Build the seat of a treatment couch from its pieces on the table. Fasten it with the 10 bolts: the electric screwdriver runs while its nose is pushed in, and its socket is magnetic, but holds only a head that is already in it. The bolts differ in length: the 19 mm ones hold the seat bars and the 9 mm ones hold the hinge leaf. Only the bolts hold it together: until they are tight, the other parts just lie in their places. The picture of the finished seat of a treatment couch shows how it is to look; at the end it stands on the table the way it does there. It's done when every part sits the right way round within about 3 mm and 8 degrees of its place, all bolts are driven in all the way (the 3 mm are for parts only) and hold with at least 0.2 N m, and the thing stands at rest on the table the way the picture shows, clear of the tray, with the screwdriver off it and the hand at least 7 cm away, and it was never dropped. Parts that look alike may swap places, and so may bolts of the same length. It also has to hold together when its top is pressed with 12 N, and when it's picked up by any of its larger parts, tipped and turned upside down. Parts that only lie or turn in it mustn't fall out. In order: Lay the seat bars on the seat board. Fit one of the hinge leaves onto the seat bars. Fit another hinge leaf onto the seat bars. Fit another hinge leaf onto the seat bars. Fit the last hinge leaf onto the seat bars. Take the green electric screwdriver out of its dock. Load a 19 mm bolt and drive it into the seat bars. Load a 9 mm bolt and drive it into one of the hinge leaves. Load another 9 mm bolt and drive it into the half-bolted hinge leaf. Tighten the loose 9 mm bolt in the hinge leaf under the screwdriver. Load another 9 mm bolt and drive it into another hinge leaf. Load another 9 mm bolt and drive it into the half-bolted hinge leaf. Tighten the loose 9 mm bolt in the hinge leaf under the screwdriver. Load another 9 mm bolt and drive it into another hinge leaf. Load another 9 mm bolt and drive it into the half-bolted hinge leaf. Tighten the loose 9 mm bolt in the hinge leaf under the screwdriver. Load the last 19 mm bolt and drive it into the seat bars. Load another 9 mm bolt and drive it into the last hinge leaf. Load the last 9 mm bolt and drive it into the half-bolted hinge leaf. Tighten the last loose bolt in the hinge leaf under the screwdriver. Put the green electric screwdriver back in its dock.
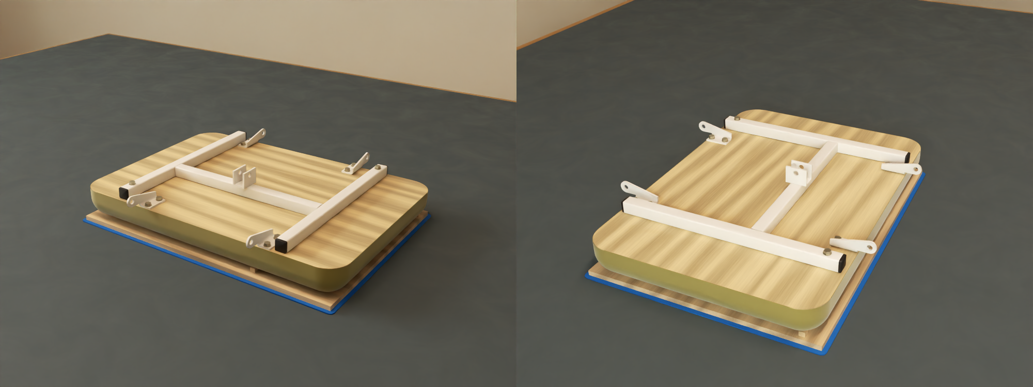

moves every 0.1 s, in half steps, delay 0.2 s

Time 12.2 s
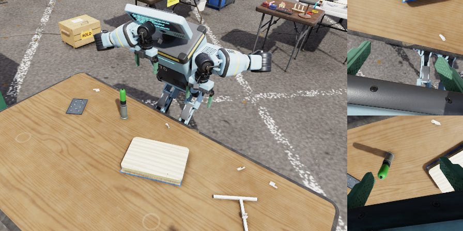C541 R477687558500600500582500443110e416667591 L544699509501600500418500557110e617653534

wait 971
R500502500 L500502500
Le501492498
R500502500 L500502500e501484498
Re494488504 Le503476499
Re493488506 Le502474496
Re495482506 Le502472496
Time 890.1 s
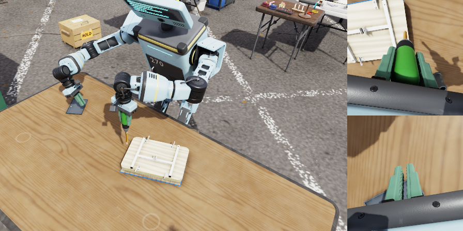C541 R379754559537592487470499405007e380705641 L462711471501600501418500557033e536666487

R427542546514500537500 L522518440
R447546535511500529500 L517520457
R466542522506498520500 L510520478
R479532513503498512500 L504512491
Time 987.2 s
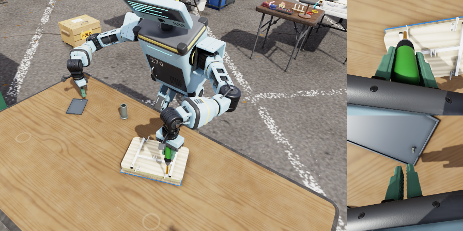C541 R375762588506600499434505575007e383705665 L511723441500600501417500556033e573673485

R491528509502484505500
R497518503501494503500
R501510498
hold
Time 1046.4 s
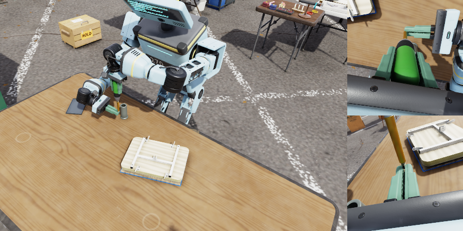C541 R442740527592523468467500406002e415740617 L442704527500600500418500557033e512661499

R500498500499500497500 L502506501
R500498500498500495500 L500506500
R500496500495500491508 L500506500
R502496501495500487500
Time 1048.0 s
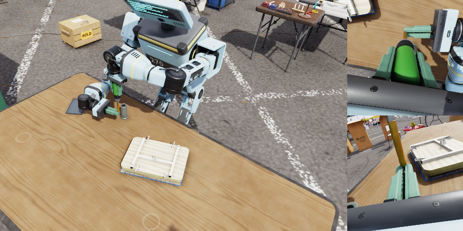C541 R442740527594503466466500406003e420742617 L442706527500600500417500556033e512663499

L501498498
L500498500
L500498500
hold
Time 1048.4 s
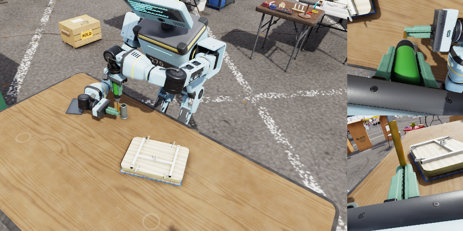C541 R442740527594503466466500406002e420742616 L442705527500600500417500556033e513662499

hold
hold
hold
hold
hold
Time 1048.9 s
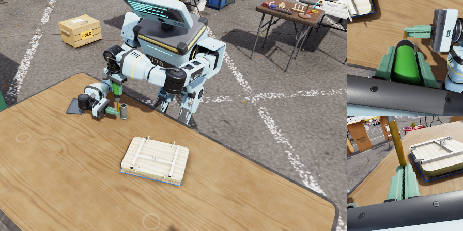C541 R442740527594503466466500406002e420742616 L442705527500600500417500556033e513662499

hold
hold
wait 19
R500500500500500500514
R500500500500500500507
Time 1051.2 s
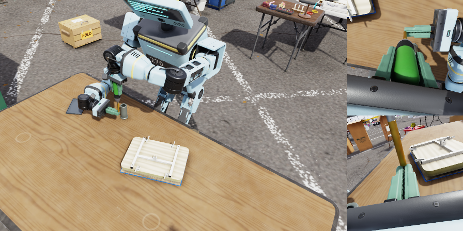C541 R442740527594503466466500406002e420742616 L442705527500600500417500556033e513662499

hold
R495500502500500500497 L500492500
R487500505500500500497 L501486498
R474500515497498507497 L505476494
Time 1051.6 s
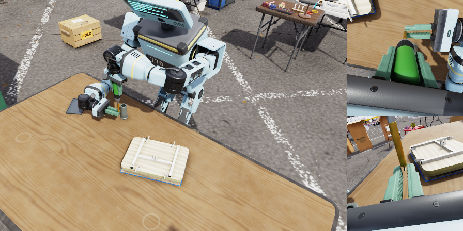C541 R442740527594503467467500406012e420742616 L442705527500600500418500557033e513662499

R465500524491498516500 L508472488
R455498537483496532504 L520478476
R449500551479492547510 L532488462
R446498561473486560500 L542500444e552500471
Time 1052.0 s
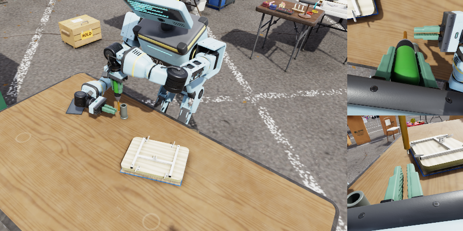C541 R436740531594510467468493406013e417741618 L443701525500600500417500557033e514661498

R446498566470482568500 L550510432
R444492567471476570500 L557516427
R442490566473468569500e430446550 L561518427
R439490563476462568500e420428552 L563518427
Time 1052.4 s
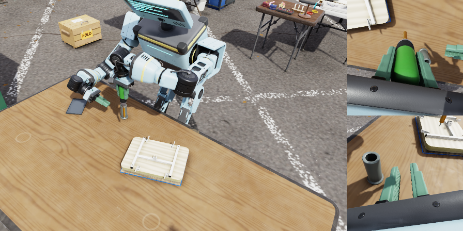C541 R422739546582551472495459409019e402734631 L455703510500600500417500556033e528662490

R439494563481460566504e431426550 L563518427
R440494565484456565500e441424548 L563518427
R440494570489450563497e449422550 L563518427
R441492572496448562500e455418548 L565522428
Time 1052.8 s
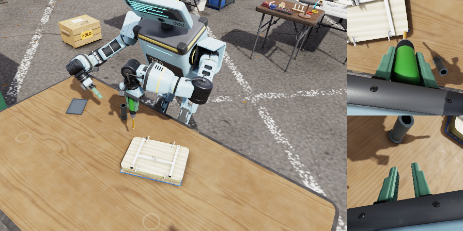C541 R409737560553583482545455423023e387718642 L469707494500600500418500557033e544666486

R440488572500448559500 L565522428
R442488566503450552500e476432540 L565524428e564508498
R451490555507456543500 L561520431
R462490540508468532500 L559516428
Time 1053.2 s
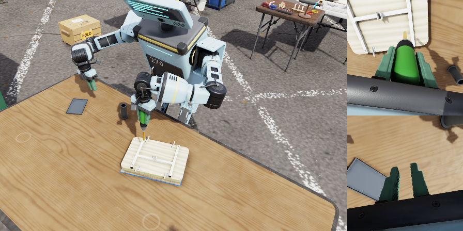C541 R396735575517598495585483450020e379702652 L484713478500600501418500557033e559669484

R478494525506480520500 L556516424
R488496512502490510500 L558516425
L560518430
L560518435e535502505
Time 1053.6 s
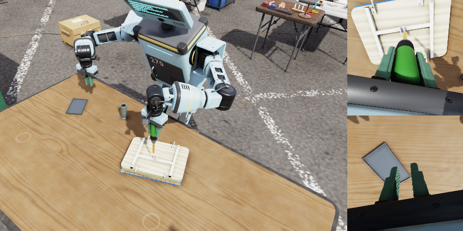C541 R390734582500600500594500466020e378697656 L497717462500600501418500557033e569671485

Re498494499 L556520439
L544518450
L531514461
L520510476
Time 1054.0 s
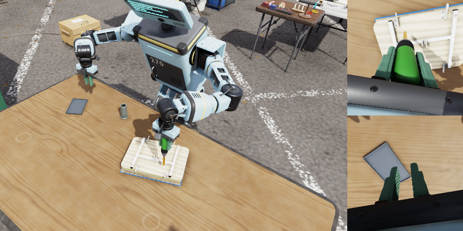C541 R390733581500600500594500466020e378696656 L508721450500600501418500557033e575672486

L508506488
L502502496
hold
hold
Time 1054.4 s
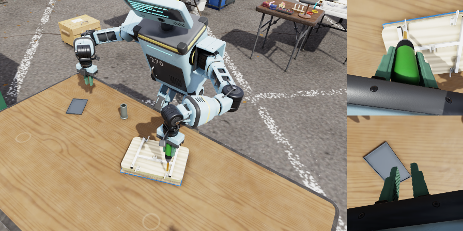C541 R390734581500600500594500465020e378696656 L511723445500600501418500557033e576673486

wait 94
L502502501
L503508503
L503512503
L503512503
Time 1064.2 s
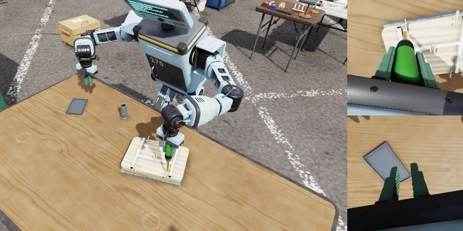C541 R390734581500600500594500465020e378696656 L511724445500600501417500556033e577673486

L503510503
L501506503
L500502500
L500502500
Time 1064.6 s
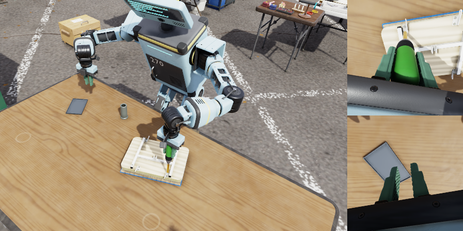C541 R390734581500600500594500465020e378696656 L512727446500600501417500557033e577674486

L499504502
L501504503
L502502501
L501502498
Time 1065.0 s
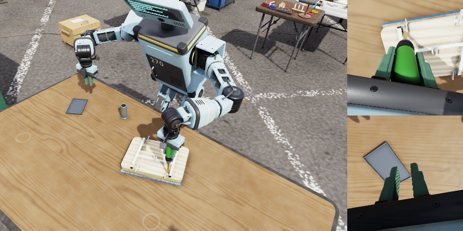C541 R390734581500600500594500465020e378696656 L512728446500600500418500557033e577675486

L500500500
hold
hold
hold
